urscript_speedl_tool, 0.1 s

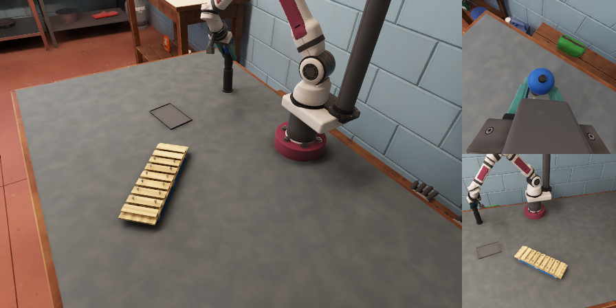R 15 533 1209, 29 82 50, 87 0 -50, 35. Camera 685, 3 66 75, 100 -4 0

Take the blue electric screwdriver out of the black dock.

speedl(in_tool([0.017, 0.000, -0.025, 0.00, 0.00, 0.00]), a=5)
rq_move(255)
